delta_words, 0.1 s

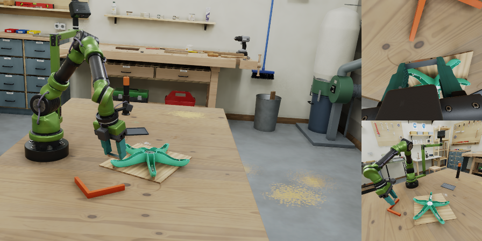R -184 486 1146, 14 95 26, -88 0 48, 50. Camera 626, 2 30 95, 100 -7 0

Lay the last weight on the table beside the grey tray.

R right 26 up 2 away 37 tipaway 3 ccw 4 tipright 2 close 10
